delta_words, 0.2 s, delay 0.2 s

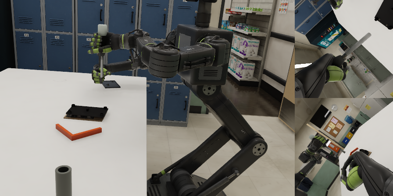R -175 360 1421, 74 -7 -67, -67 0 -74, 0, tips 18 41 106, 19 54 107, 7 44 64, -10 42 58, -22 41 52. L -230 188 1165, -84 5 -54, 53 -14 -84, 0, tips 35 -65 102, 20 -38 68, 5 -37 68, -9 -32 65, -22 -30 63. Base. Camera 507, 2 31 95, 100 -7 0

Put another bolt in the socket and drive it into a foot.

R left 2 up 6 tipnear 4 cw 7 tipright 3t501503499i501497499m500500500r500500500l500500500 L left 5 up 24 away 87 ccw 1t499497498i501493487m500494489r499489487l499489486 B500500500
